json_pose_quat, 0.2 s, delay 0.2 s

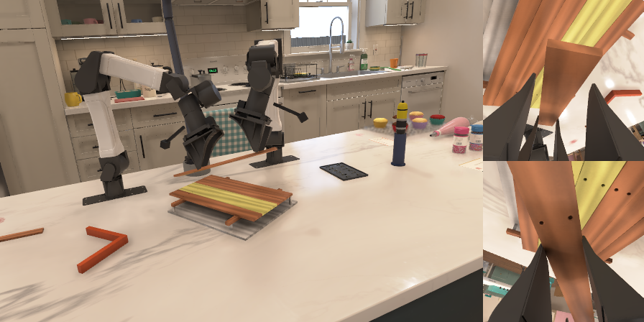R 270 -62 114, 52 16 -84, -71 63 -32, 34. L 375 79 164, 5 -41 -91, 70 -64 32, 51. Camera 1169 -317 412, -88 38 -30, 41 91 -7
{"right": {"position": [0.270, -0.062, 0.114], "rotation": [0.281, -0.430, 0.857, -0.046], "gripper": 0.034}, "left": {"position": [0.375, 0.079, 0.164], "rotation": [0.202, 0.903, 0.374, -0.057], "gripper": 0.051}}

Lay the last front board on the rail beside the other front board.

{"right": {"position": [0.287, -0.082, 0.097], "rotation": [0.216, -0.390, 0.895, -0.012], "gripper": 0.024}, "left": {"position": [0.372, 0.086, 0.181], "rotation": [0.199, 0.901, 0.380, -0.057]}}
